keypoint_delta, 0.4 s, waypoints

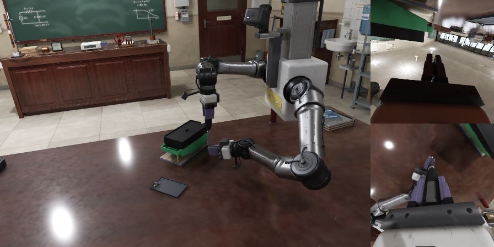R 75 478 1155, 0 100 0, -20 0 98, 29. L 85 657 1149, -87 24 43, -44 -1 -90, 5. Base. Camera 779, -2 41 91, 100 6 0

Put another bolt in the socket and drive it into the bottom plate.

R500501500494499528505499472 L500491499498499496502499504 B500500500
